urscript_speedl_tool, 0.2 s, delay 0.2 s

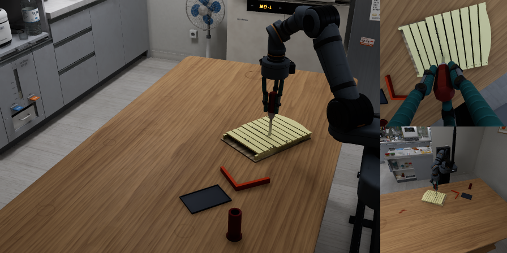R 299 781 1522, 0 100 2, 43 -1 90, 32. Base. Camera 945, -1 49 87, 100 2 0

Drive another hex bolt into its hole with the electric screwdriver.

speedl(in_tool([0.013, 0.008, 0.005, 0.00, 0.00, 0.00]), a=5)
rq_move(216)
set_base([0.000, 0.000, 0.00])
